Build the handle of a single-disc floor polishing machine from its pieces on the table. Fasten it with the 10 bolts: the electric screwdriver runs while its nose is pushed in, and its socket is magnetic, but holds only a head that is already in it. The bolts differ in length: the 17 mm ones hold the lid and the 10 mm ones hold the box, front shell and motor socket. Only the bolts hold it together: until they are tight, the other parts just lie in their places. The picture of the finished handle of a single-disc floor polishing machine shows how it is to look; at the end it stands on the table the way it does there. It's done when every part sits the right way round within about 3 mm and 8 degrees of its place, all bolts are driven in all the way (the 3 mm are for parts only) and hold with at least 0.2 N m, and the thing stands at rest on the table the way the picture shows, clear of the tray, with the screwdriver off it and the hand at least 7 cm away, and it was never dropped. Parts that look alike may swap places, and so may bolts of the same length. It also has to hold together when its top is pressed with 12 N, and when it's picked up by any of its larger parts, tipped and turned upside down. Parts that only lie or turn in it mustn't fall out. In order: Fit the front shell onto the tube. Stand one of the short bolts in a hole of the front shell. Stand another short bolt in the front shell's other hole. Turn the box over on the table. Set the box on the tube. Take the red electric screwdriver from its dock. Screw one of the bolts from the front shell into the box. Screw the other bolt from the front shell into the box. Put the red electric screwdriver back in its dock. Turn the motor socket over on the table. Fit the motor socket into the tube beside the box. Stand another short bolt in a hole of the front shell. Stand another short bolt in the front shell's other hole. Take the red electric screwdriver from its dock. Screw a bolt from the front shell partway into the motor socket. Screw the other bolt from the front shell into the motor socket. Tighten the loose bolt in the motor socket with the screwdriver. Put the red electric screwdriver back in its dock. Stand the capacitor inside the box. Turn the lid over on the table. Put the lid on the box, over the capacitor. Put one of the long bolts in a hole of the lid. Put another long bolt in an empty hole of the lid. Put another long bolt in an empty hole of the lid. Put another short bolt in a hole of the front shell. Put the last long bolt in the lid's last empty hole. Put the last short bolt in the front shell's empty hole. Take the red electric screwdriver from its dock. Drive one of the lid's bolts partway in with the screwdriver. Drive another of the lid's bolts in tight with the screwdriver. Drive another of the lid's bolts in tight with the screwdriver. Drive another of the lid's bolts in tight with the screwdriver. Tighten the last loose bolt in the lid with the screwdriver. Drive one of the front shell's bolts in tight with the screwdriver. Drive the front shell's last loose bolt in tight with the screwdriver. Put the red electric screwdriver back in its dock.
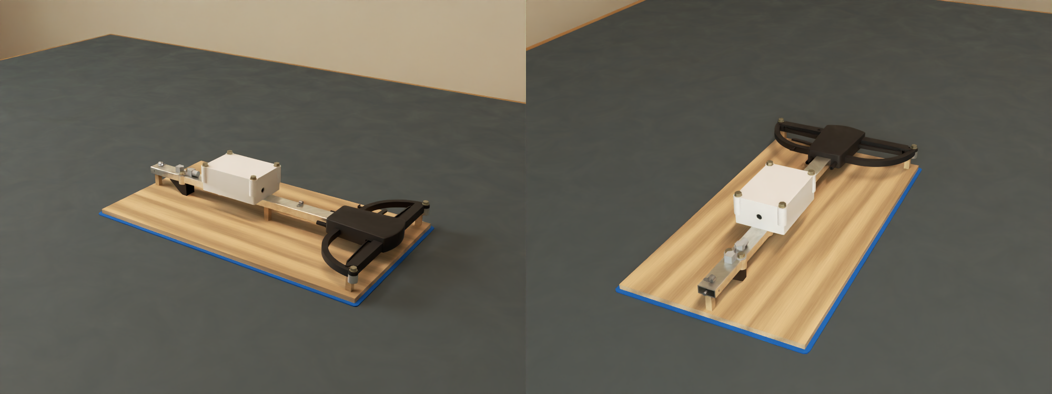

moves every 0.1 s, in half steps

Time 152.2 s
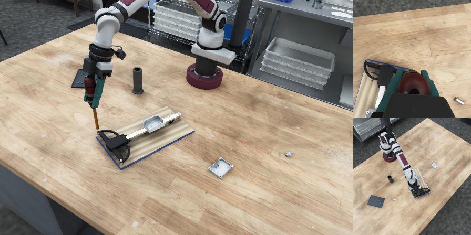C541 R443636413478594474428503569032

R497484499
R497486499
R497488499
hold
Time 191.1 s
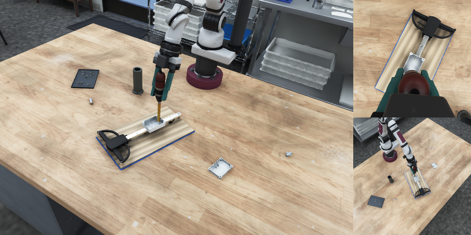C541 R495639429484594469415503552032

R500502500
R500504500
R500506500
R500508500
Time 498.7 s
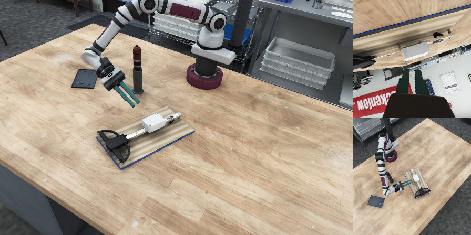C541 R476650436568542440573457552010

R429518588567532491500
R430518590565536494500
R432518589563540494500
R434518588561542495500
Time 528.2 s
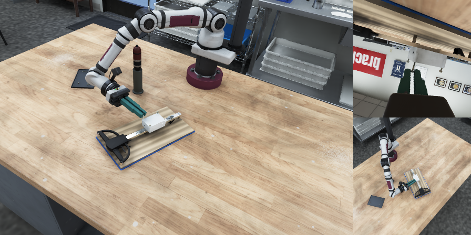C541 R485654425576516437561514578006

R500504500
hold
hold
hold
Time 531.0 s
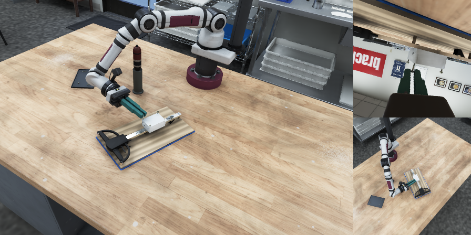C541 R485655425576516437561514578006

hold
hold
hold
hold
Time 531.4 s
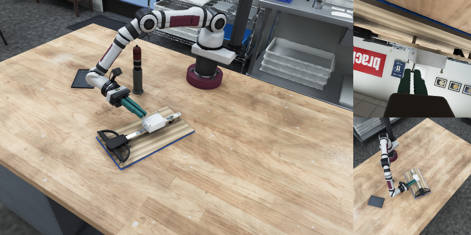C541 R485655425576516437561514578006

hold
hold
R500504500
R500508500
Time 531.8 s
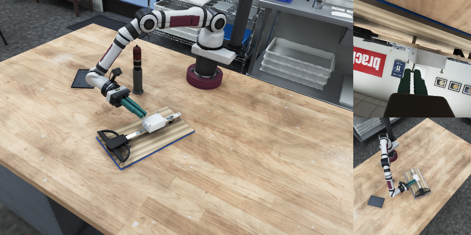C541 R485655425576516437561514578006

R500508500
hold
R500504500
R498504501
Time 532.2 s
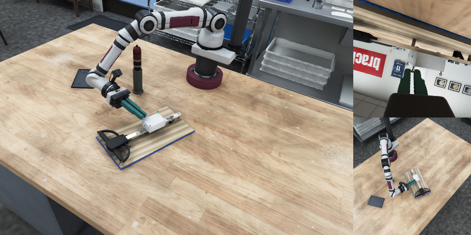C541 R485656425576516437561514578006

hold
R500500500
hold
hold
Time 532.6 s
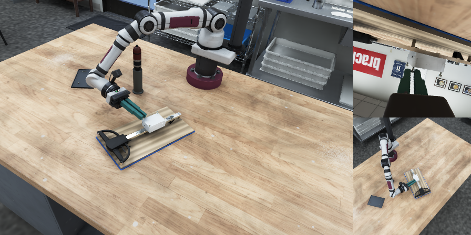C541 R485656425576516437561514578006

hold
hold
hold
R500500500500498500514
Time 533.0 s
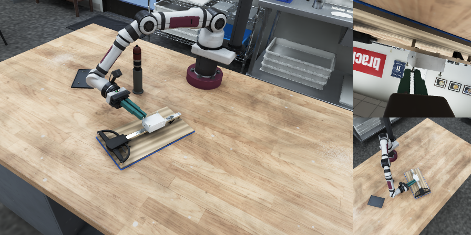C541 R485656425576516437561514578006

R500500500500498500509
R500500500500500500500
hold
hold
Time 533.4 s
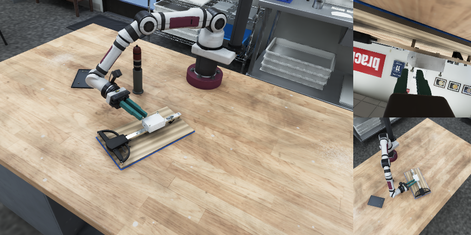C541 R485656425577516438561514578015

R500496500
R500492500
R500488500
R500484500
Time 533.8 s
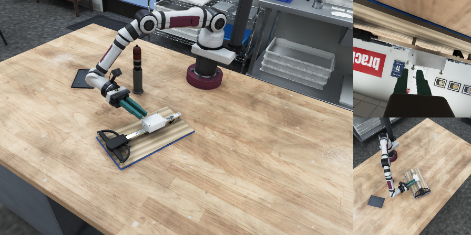C541 R485655425577516438561514578015

R499480498
R499478498500500500495
R500476500
R490478509503502503500
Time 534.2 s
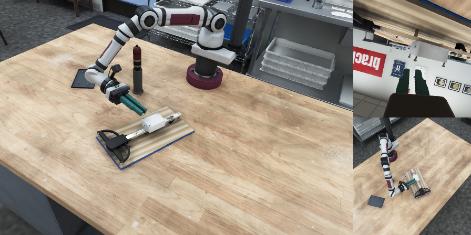C541 R485650425576516438561514578010

R471486526510506512500
R451498545519508521500
R435510559526512527500
R423518569531514530500
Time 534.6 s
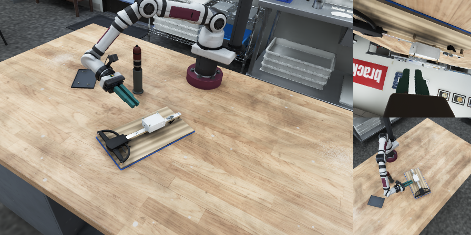C541 R476650433569534436564513576010

R418522572533514529500
R416524573535514531500
R416522573535516531500
R416520573535516531500
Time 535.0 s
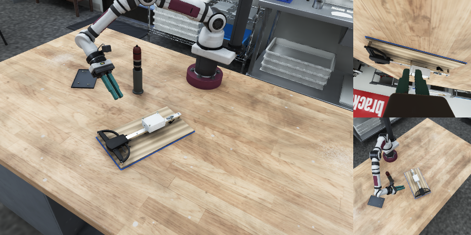C541 R459654448552561440570510571010

R416522571537516530500
R415522569537516530500
R416522571538516528500
R416520573538516528500
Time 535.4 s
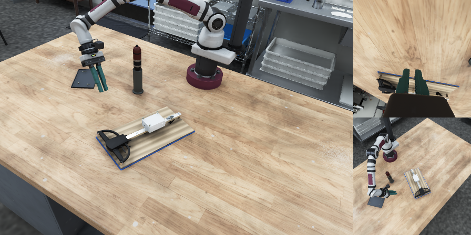C541 R442659462531583454576507565010

R417520575540516527500
R417520575540516527500
R415520576540516525500
R416520573540514525500
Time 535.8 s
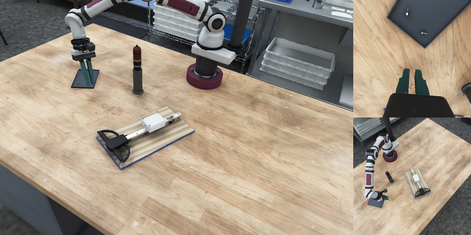C541 R424663478511597477582504558010

R425520566538514521500
R435522554533512519500
R450524541526510515500
R466526526518506511500
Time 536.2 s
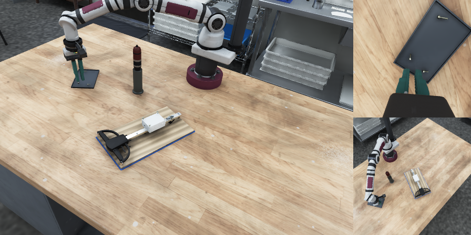C541 R411668489498600498586502551010

R483526512
R494520502
R498510501
hold
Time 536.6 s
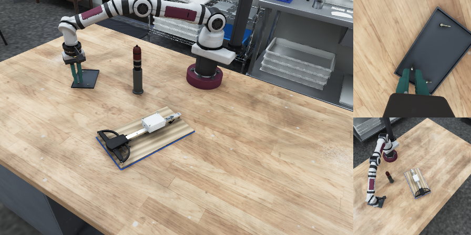C541 R409672491496600502586502550010

hold
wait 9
R500502500
R499504503
R499506503500498500500
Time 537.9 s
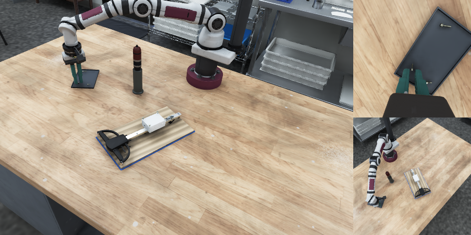C541 R409672491496600502586502550010

R500508500
R499510498500498500500
R499510498500498500500
R500508500
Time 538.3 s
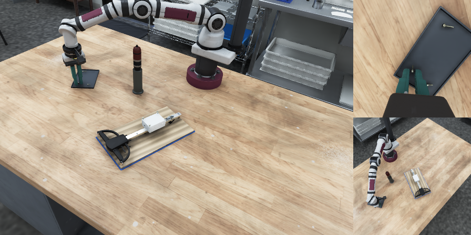C541 R409674491496600502586502552010

R500506500500498500500
hold
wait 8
R500502500500500500496
hold
